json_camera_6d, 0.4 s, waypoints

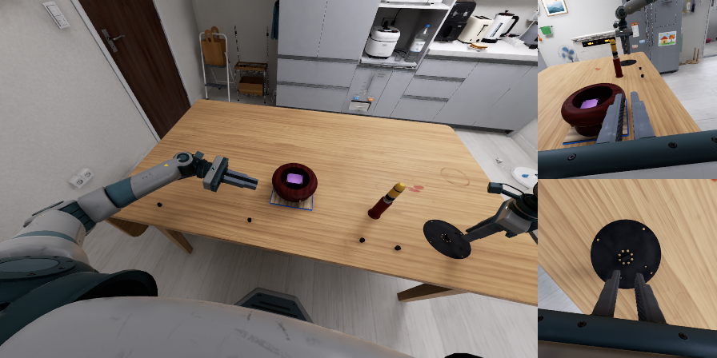R 693 192 616, 0 63 78, 80 -47 37, 26. L -55 18 657, 96 28 4, -20 77 -61, 14. Base. Camera 1433, 0 -63 -78
{"right": {"position": [0.693, 0.192, 0.616], "rotation": [-0.600, -0.620, 0.505, 0.800, -0.469, 0.374], "gripper": 0.026}, "left": {"position": [-0.055, 0.018, 0.657], "rotation": [0.199, -0.577, -0.792, -0.200, 0.768, -0.609], "gripper": 0.014}, "base": [0.000, 0.000, 0.000]}

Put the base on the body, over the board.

{"right": {"position": [0.678, 0.199, 0.643], "rotation": [0.093, -0.776, 0.625, 0.996, 0.070, -0.060], "gripper": 0.026}, "left": {"position": [-0.055, 0.017, 0.657], "rotation": [0.200, -0.578, -0.791, -0.200, 0.767, -0.610], "gripper": 0.014}, "base": [0.000, 0.000, 0.000]}
